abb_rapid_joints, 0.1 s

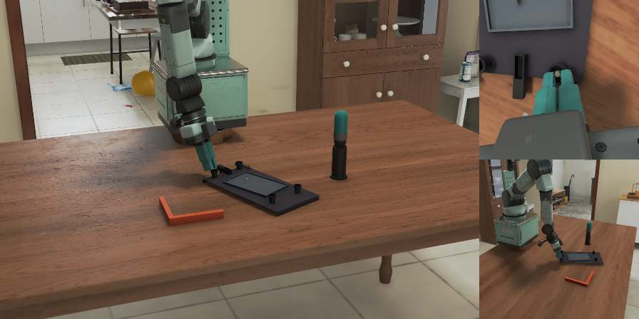R joints 25 51 8 132 -41 -17 -17, 371 -81 46, 26 22 -94, 62 -79 -1, 6. Camera 1975 -529 685, -89 30 -35, 32 95 -1
MoveAbsJ [24.8,51.2,7.8,131.9,-41.5,-16.6,-16.8], vmax, fine, tool0;
g_MoveTo 6.2;

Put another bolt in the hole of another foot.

g_MoveTo 20.2;
